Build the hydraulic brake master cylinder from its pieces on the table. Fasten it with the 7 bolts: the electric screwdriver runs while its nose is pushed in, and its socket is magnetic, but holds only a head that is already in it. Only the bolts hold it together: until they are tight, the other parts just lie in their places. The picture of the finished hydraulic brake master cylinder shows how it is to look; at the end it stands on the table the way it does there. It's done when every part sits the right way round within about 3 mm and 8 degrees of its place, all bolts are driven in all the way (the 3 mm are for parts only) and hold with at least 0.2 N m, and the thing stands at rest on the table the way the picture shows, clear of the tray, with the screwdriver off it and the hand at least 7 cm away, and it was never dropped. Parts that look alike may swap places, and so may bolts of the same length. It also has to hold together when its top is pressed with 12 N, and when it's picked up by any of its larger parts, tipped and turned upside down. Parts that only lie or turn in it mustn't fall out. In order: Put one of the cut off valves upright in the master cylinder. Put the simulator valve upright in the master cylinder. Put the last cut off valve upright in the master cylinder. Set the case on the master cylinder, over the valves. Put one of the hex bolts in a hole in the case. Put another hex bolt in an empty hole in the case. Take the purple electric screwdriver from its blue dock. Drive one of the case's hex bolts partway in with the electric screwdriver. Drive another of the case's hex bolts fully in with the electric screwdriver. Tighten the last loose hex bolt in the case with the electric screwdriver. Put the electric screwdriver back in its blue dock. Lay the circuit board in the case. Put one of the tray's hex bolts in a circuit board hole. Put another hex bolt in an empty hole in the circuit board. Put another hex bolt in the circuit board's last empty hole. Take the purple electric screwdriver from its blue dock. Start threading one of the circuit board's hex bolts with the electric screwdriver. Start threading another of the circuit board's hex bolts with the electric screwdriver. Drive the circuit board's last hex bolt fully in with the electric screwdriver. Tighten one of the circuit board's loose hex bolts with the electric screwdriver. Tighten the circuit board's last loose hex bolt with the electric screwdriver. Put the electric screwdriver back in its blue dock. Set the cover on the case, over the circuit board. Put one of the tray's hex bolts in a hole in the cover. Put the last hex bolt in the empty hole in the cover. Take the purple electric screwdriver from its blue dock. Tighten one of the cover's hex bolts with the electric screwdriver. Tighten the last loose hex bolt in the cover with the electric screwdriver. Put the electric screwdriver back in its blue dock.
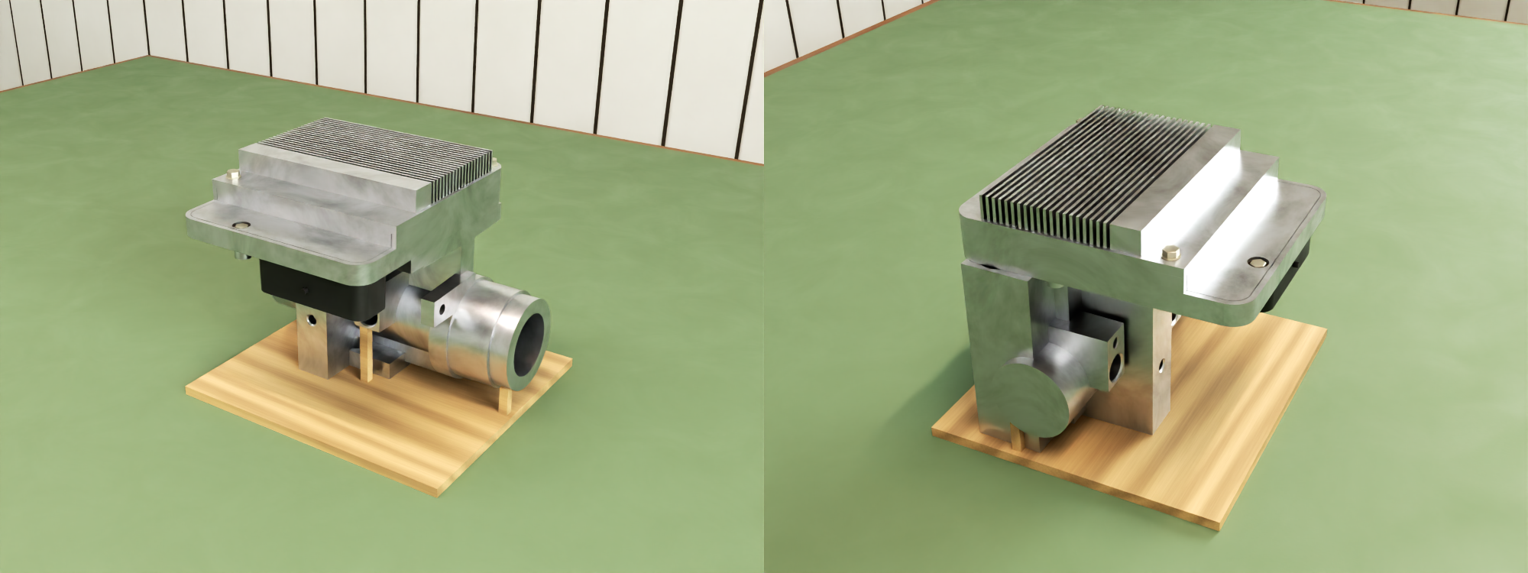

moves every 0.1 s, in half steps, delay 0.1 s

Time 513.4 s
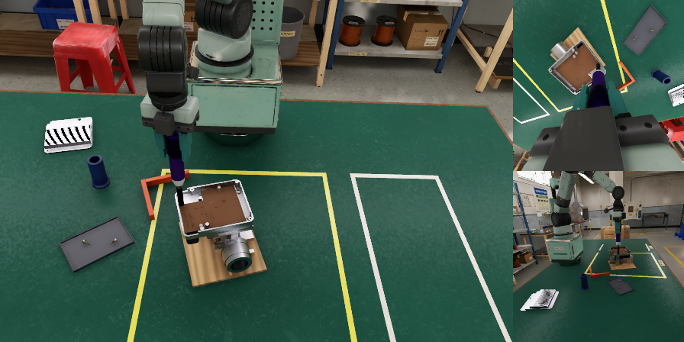C544 R468649412500600500401500517035e467545479

hold
hold
hold
hold
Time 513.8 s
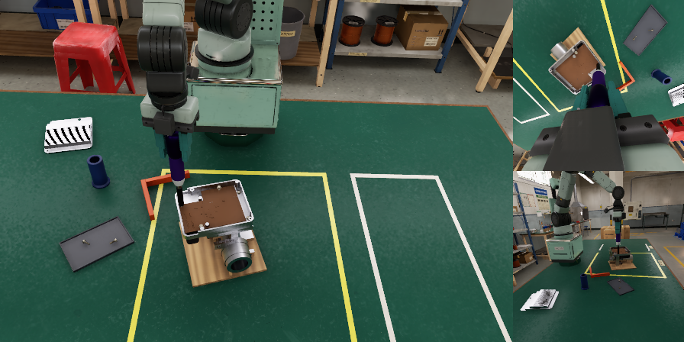C544 R468649412500600500401500517035e467545479

hold
hold
hold
hold
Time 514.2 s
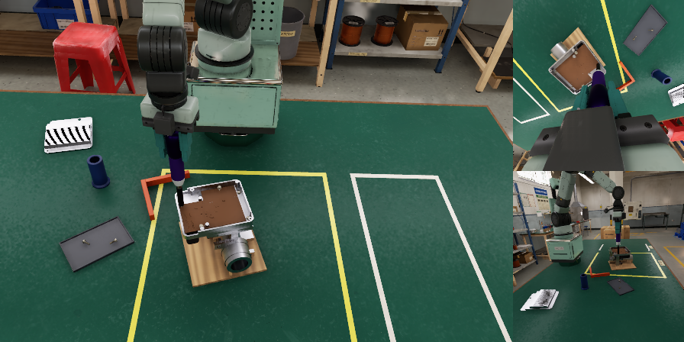C544 R468649412500600500401500517035e467545479

hold
hold
hold
hold
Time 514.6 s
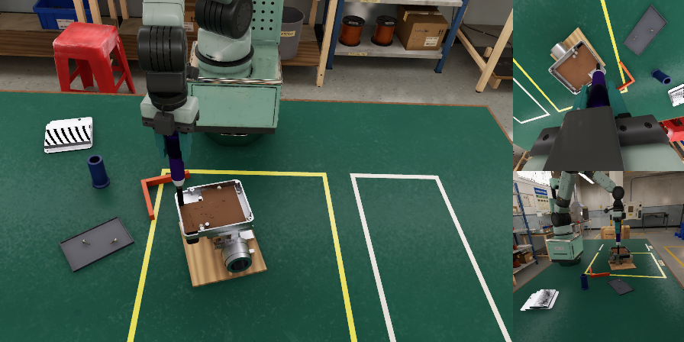C544 R468649412500600500401500517035e467545479

hold
hold
hold
hold
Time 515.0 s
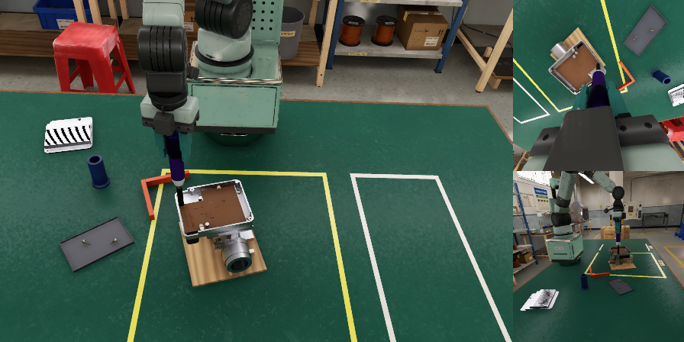C544 R468649412500600500401500517035e467545479

hold
hold
hold
hold
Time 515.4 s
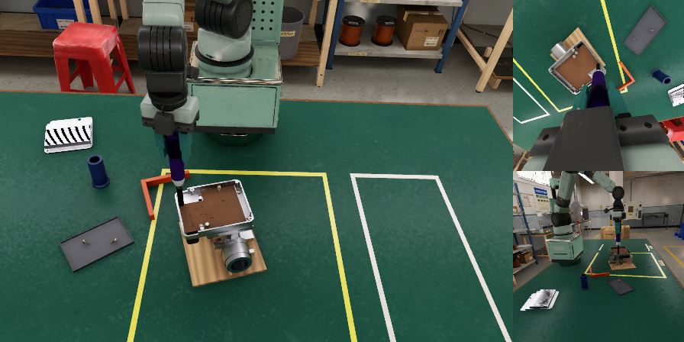C544 R468649412500600500401500517035e467545479

hold
hold
hold
R501506503
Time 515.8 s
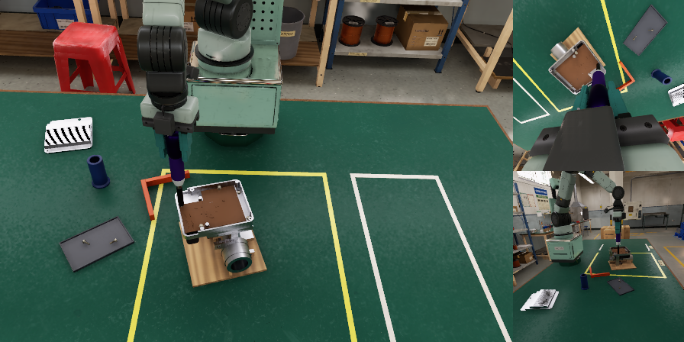C544 R468649412500600500401500517035e467545479

R501508503
hold
hold
hold
